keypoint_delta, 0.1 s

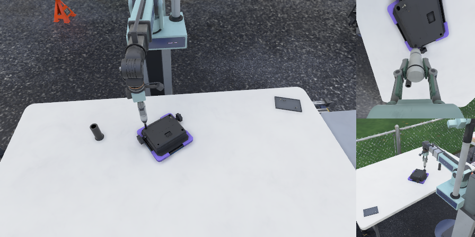R -163 719 607, 1 100 1, 24 1 -97, 34. Base. Camera 949, 0 79 61, 100 0 0

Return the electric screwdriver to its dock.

R500498499502501491497501511
